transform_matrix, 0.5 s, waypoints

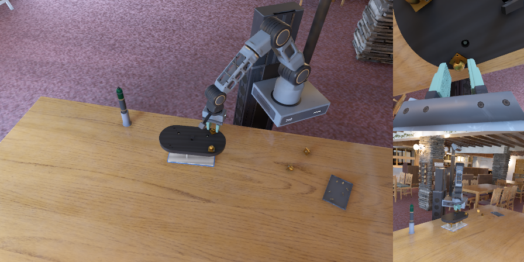R 147 -450 137, 1 2 -100, -68 -73 -2, 32. Base. Camera 969 -854 1088, -63 25 -73, 35 94 1
matrix: 0.729 -0.685 0.005 0.147 -0.685 -0.728 0.019 -0.450 -0.009 -0.018 -1.000 0.137; gripper: 0.032
base: 0.000 0.000 0.000

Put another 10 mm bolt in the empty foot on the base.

matrix: 0.729 -0.685 0.005 0.146 -0.685 -0.728 0.021 -0.449 -0.011 -0.018 -1.000 0.150
